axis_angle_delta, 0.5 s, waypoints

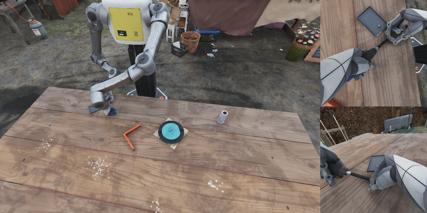R 483 -125 9, 61 35 -71, 49 -87 -1, 0, tips 19 44 122, 20 56 123, 7 49 68, -11 46 61. L 564 -1 47, -51 59 -62, -15 65 74, 0, tips 25 -80 122, 26 -82 100, 6 -52 83, -12 -39 78. Base. Camera 1152 409 870, -62 -12 -78, -16 99 -2

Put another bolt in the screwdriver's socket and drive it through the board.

right position: 0.0 0.0 0.0; thumb: 0.2 1.0 -0.5; index: 0.1 -0.8 -0.4; middle: 0.0 0.0 0.0; ring: 0.0 0.0 0.0
left position: -0.3 -0.4 0.2; rotation: 0.73 -0.62 -0.30 1.4; thumb: 0.4 -1.5 -1.3; index: 0.0 0.5 -0.2; middle: 0.0 0.1 -0.5; ring: 0.0 -0.1 -0.6
base: 0.0 0.0 0.0
